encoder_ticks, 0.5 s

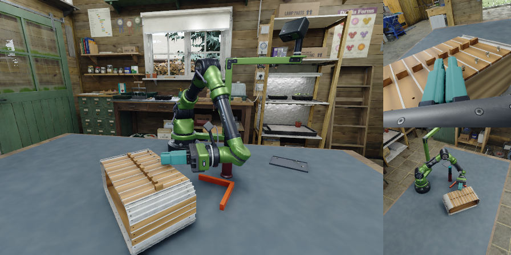R joints -33 48 3 101 -117 125 -72, 410 38 144, 25 -97 -3, -97 -25 -1, 6. Camera 864 198 366, -95 -17 -26, -18 98 0
1676,2597,2081,3193,719,3473,1225,6

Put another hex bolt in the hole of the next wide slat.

1675,2603,2077,3183,721,3473,1220,0
